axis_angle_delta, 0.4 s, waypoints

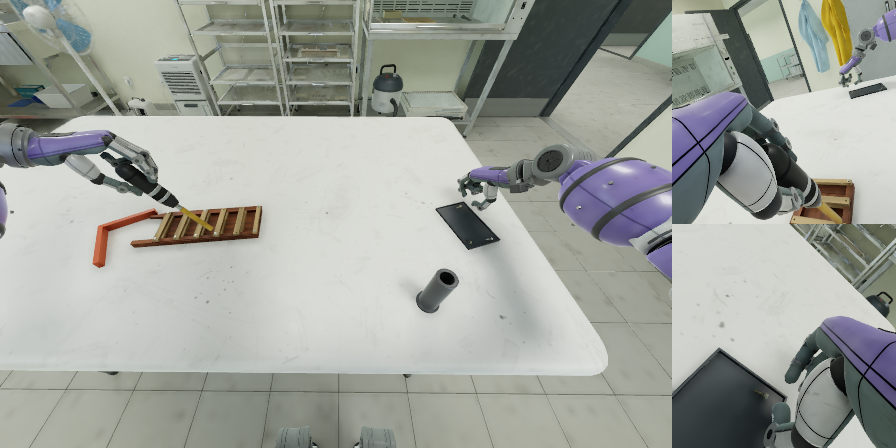R 640 -374 790, 3 2 -100, 93 37 3, 13, tips 17 27 107, 17 66 108, 7 44 74, -10 40 66. L 526 374 954, 3 -49 -87, -58 70 -41, 22, tips 15 -25 124, 23 -63 125, 5 -61 126, -10 -43 56. Base. Head 0 50. Camera 184 0 1234, 64 0 -77, 0 -100 0

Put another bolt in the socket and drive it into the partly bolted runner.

right position: -0.1 -0.1 -0.7; rotation: -0.97 -0.19 -0.16 1.0; gripper: 1.2; thumb: 0.0 0.0 0.0; middle: 0.0 0.0 0.0; ring: 0.0 0.1 0.0
left position: 0.0 0.0 0.0; gripper: 0.7; thumb: 0.1 -2.2 -0.7; index: -0.2 0.9 -0.3; middle: 0.1 1.1 -0.5; ring: 0.0 0.0 0.0
base: 0.0 0.0 0.0
